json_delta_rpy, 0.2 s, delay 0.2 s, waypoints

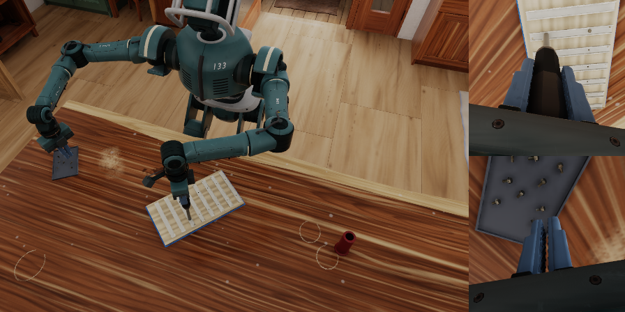R 441 -460 56, 2 8 -100, -95 32 1, 5. L 526 78 166, 2 1 -100, -86 -50 -2, 28. Base. Camera 978 407 1072, -57 -20 -80, -32 95 -1

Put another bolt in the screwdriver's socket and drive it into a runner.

{"right": {"position": {"x": 1.8, "y": -52.2, "z": -20.0}, "rotation": {"roll": -4.9, "pitch": 0.8, "yaw": -12.2}, "grip": 0.07}, "left": {"position": {"x": -1.8, "y": -0.2, "z": -4.3}, "rotation": {"roll": -0.5, "pitch": 0.6, "yaw": 0.2}, "grip": 0.00}, "base": {"forward": 0.0, "left": -0.1, "turn_left": 0.0}}
